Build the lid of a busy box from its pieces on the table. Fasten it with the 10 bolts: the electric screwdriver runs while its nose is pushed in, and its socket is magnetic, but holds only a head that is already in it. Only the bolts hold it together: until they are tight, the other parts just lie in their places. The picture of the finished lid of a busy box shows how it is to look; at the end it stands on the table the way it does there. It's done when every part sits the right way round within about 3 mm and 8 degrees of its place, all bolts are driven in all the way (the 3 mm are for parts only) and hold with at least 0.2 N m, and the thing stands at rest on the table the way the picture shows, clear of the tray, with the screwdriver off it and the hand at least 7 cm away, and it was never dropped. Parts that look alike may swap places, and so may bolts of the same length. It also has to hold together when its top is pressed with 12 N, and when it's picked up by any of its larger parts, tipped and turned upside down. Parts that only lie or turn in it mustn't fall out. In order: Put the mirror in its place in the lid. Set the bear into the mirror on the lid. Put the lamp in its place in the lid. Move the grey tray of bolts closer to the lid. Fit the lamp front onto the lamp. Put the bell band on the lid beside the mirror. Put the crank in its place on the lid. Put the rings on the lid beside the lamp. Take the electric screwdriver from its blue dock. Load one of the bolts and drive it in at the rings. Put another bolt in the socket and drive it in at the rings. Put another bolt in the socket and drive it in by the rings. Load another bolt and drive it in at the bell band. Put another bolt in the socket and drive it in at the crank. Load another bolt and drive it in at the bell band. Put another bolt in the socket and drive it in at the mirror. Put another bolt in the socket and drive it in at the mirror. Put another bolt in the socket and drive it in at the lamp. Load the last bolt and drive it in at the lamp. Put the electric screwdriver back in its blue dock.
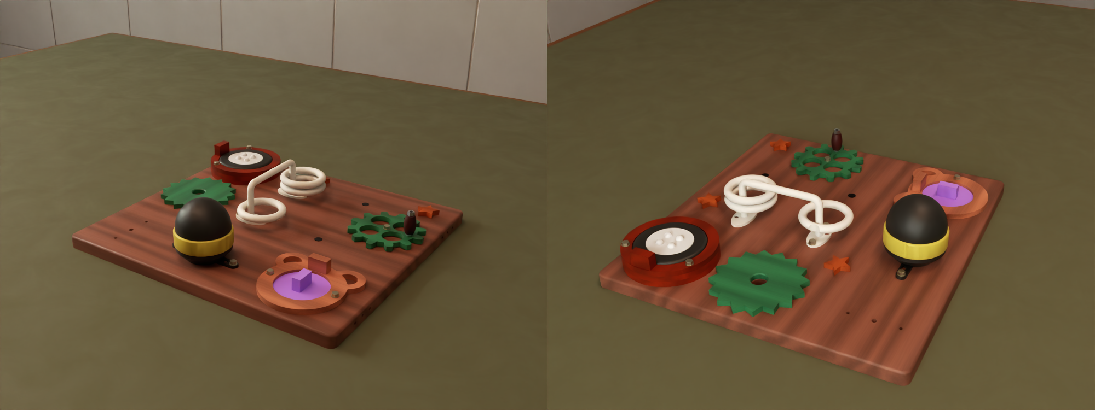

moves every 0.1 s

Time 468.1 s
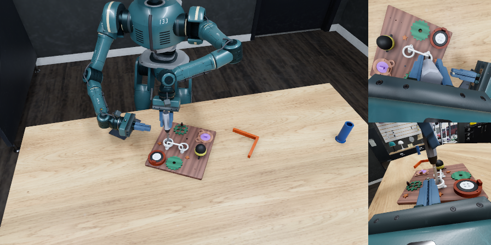C546 R461735473598512488488503401002e378723550 L479726461498594466401504516028e549662510

L500505500
hold
hold
L500505500
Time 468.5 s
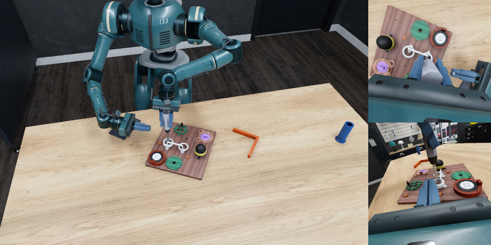C546 R460735473598513488488503401002e378723550 L479727461498594466401504517028e549662510

hold
hold
hold
L500505500
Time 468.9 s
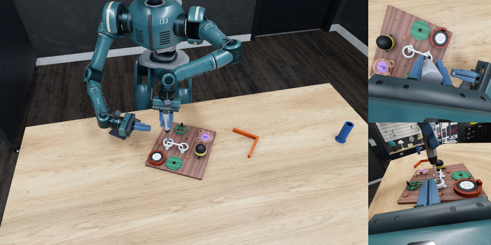C546 R460735473598513488488503401002e378723550 L479727461498594466401504516028e549662510

hold
L500505500
hold
L500505500
